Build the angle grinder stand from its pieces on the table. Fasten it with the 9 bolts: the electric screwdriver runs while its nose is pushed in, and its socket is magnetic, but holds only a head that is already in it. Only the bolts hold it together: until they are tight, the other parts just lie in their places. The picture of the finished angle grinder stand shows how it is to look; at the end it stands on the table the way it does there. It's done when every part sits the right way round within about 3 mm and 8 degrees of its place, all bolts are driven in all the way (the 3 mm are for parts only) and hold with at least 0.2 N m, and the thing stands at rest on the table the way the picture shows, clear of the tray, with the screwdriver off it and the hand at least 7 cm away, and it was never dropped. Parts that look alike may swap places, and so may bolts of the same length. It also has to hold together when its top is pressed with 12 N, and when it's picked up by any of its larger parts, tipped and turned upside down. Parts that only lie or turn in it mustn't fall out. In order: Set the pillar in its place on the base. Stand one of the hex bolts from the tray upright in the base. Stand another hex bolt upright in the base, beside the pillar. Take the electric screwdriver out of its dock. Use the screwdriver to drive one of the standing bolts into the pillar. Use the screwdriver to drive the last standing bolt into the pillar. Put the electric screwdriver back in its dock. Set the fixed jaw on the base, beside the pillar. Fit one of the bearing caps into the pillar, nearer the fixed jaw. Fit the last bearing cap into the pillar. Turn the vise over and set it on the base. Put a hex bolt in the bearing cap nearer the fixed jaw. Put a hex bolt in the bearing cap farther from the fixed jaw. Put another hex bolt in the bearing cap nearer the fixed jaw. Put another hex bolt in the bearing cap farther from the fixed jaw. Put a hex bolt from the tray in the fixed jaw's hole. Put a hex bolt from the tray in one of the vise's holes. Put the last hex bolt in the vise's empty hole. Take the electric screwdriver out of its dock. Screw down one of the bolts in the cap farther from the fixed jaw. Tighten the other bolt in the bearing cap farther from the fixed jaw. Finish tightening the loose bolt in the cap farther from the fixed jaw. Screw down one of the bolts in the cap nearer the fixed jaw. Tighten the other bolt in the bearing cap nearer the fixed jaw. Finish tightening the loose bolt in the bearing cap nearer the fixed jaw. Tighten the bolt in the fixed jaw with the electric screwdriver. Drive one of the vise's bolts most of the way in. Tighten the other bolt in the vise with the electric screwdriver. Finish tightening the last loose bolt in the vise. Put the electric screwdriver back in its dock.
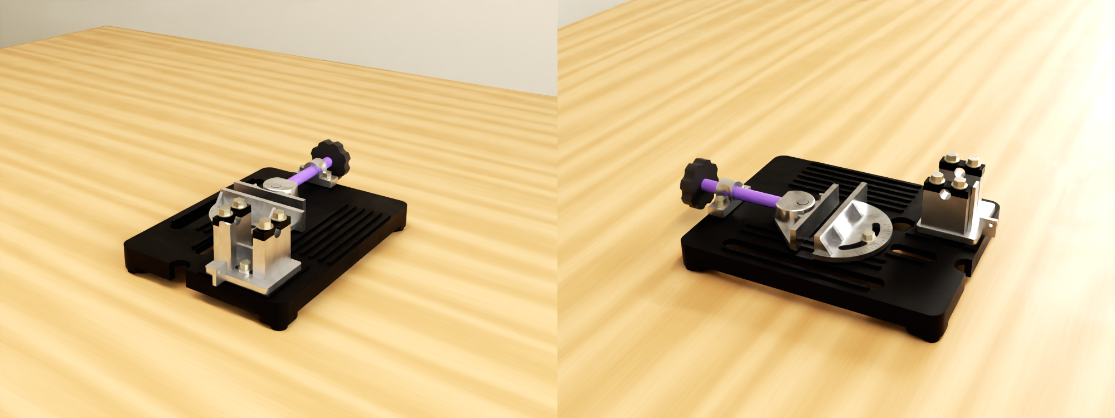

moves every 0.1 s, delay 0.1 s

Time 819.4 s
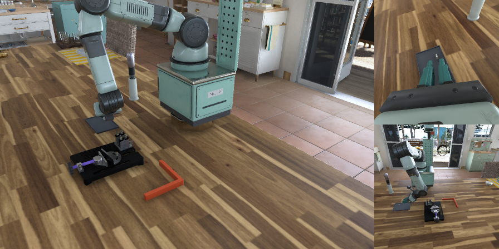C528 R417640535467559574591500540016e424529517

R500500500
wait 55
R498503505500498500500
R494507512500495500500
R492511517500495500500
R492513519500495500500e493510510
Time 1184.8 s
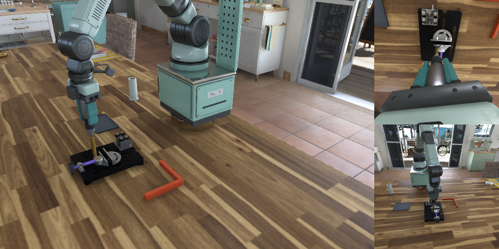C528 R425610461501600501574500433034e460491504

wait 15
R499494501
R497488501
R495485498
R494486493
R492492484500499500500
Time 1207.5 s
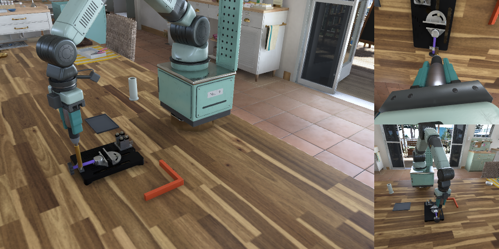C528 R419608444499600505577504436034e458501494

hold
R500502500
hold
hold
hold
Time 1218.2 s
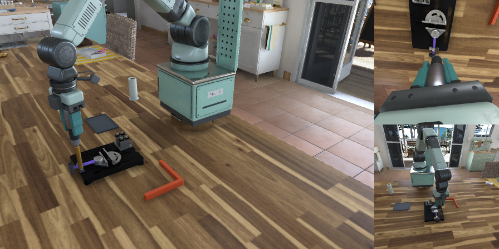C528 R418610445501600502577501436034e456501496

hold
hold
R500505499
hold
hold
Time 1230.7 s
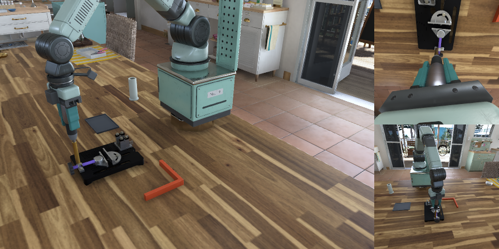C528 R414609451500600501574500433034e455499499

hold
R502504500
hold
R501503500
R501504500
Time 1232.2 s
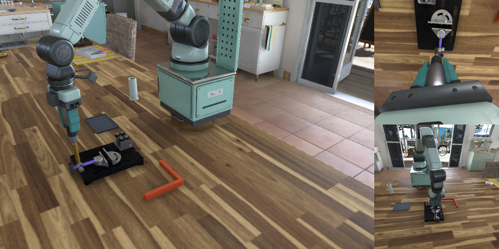C528 R415611451500600501574500433034e455500499

R501505500
hold
hold
hold
R501505500
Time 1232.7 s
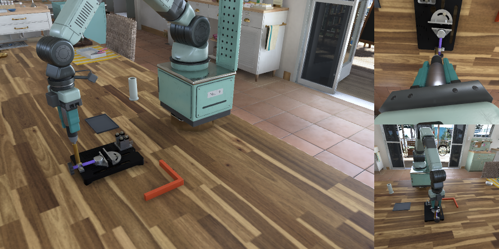C528 R414611451500600501574500433034e455500498

hold
hold
R501505500
hold
hold
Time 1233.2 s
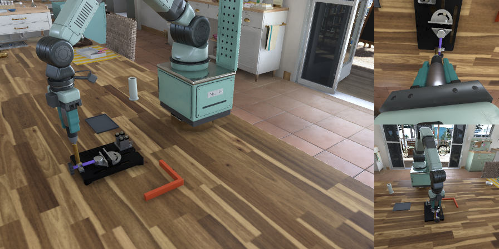C528 R414611451500600501575500433034e454500498

hold
hold
hold
hold
hold
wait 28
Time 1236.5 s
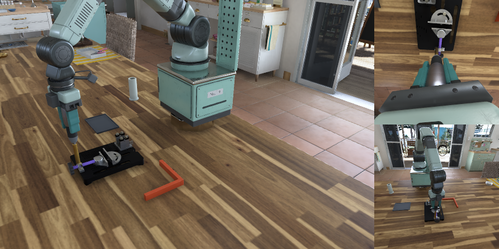C528 R414611451500600501574500433034e454500498

hold
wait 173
R501504500
R502496500
R502487501
R500481505500501499500
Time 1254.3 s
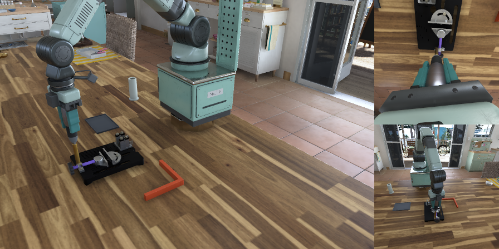C528 R415610451500600501574500433034e455499499

R497476512500503499500
R491482525500505500500
R488491537500507500500
R484495548500510500500
R484495552500511500500
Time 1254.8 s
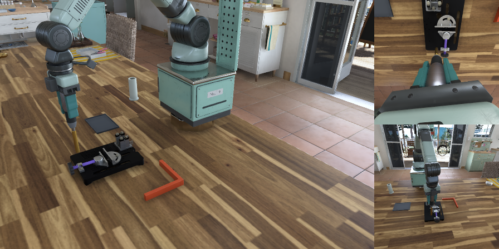C528 R412602461501600500569500428034e456493506

R484494554501512500500
R485494551500513500500
R486493551500513500500
R486493550500513500500
R486492553501513500500
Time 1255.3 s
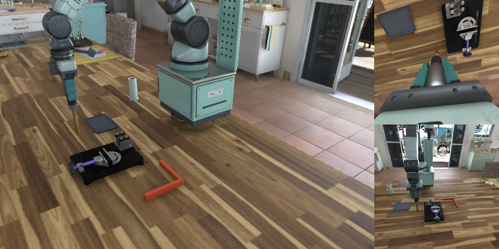C528 R404600488501600500552500414034e455486520

R485492556501514500500
R485493557500514500500
R484494558500514500500
R488495557500514500500
R492494557501514500500
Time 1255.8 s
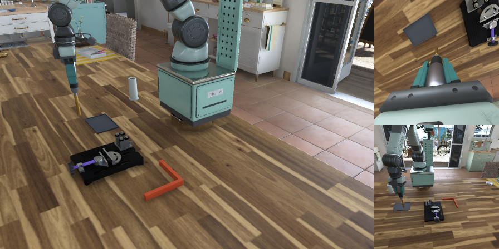C528 R397596520501600500527500404034e455482534

R497493558501515500500
R502493556500515500500
R507494557500515500500
R510493556500514500500
R515492554500514500500
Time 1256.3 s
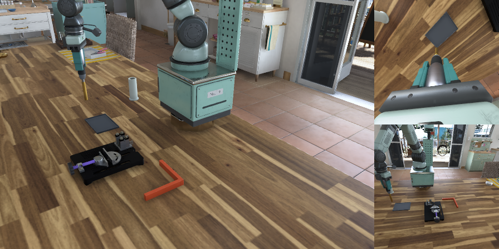C528 R398593550500600500500500400034e458479546

R518490553500515500500
R521490552501515500500
R523491549501515499500
R526493548500516499500
R528494546500516500500
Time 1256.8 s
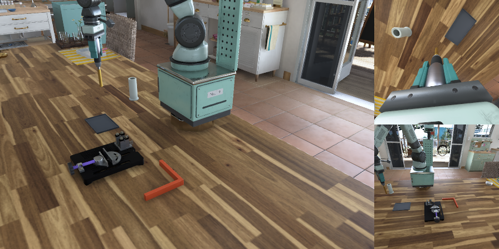C528 R407590574501600500476500403034e463475553

R531494544500516500500
R535493543500516500500
R538493536500515500500
R540493528501514500500
R534493521501512499500
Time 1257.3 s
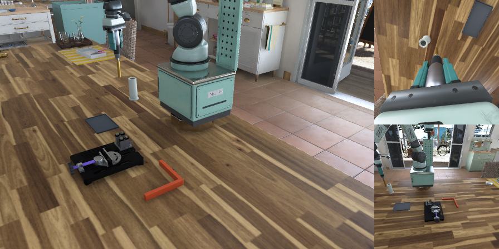C528 R425587596500600499449499414034e472472560

R523493514500508499500
R511495508
R504498503500501500500
hold
hold
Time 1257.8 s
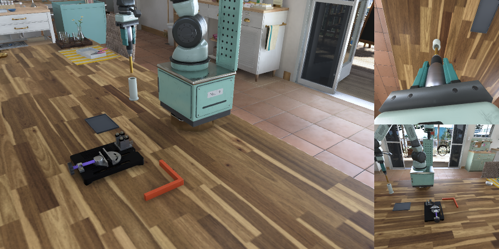C528 R436584603501600500439500421034e478470560

hold
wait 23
R500504499
R500511499
R500515499
R500516501
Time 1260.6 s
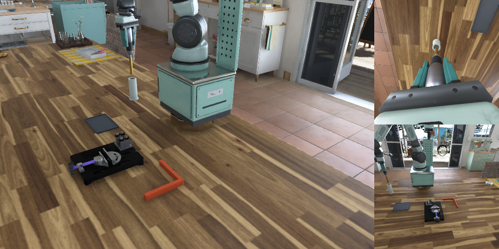C528 R436587603501600500439500421034e475471561

R501517501
R501519500
R501523500
R500529500
R500532501
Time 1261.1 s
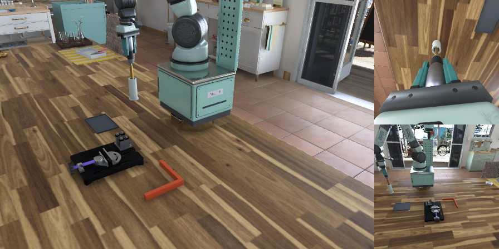C528 R436597603501600500439500421034e469474564

R501532500
R502526500
R501518500
R499512500
R498510500
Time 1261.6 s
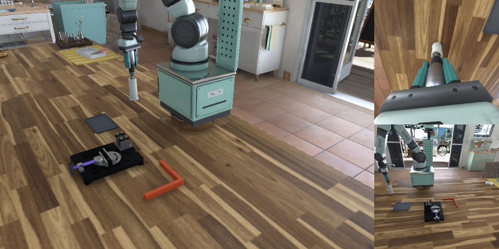C528 R437612603501600500439500421034e459481572

R498509500
R500508500
R500505500
R500502500
hold
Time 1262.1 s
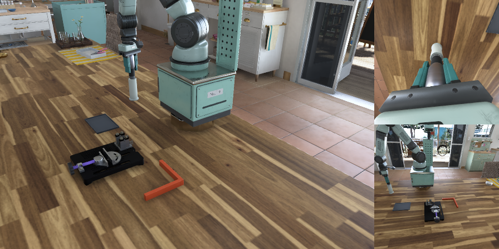C528 R436617603501600500439500421034e456484575

hold
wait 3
R500500500500500500522
hold
hold
hold
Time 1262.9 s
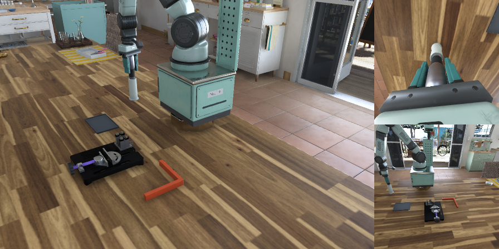C528 R436617603501600500439500421048e456484575

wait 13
R500499500
R501493500
R501486499
R501475499
R502467500
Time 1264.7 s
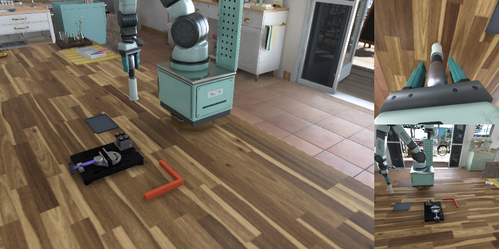C528 R436614603501600500439500421056e458482573

R502461500
R501460499
R499460499
R498463500
R498471501
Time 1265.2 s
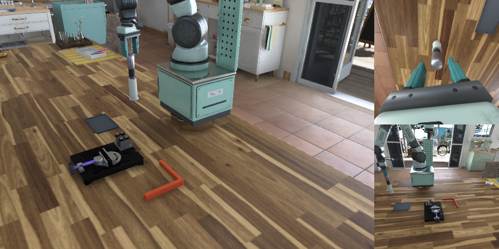C528 R437595602500600500439500421056e471473563

R499483501
R499492500
hold
hold
hold
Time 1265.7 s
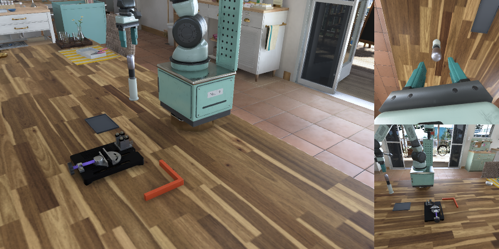C528 R436586603501600500439500421056e477470560

hold
hold
hold
hold
hold
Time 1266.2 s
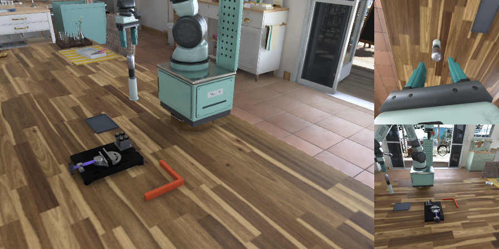C528 R436586603501600500439500421056e477470560

hold
hold
hold
hold
hold
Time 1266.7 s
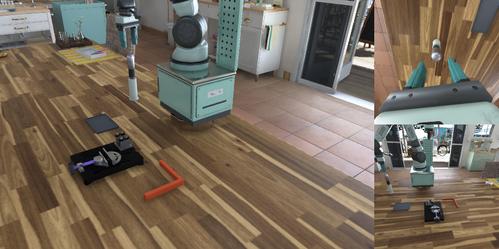C528 R436586603501600500439500421056e477470560

done
